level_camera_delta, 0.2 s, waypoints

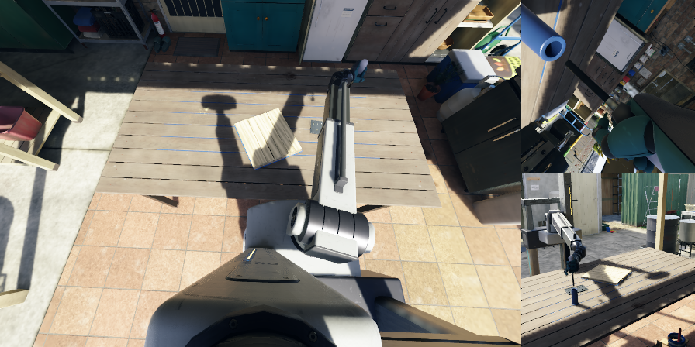R 551 647 791, 99 11 0, -2 16 99, 0, tips 36 63 103, 19 31 73, 5 29 74, -8 25 70, -20 28 72. Base. Camera 884, 0 93 36, 100 0 0

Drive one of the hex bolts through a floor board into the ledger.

R499500500500500501500t499502499i500498492m500500500r498504487l502498476 B500499500
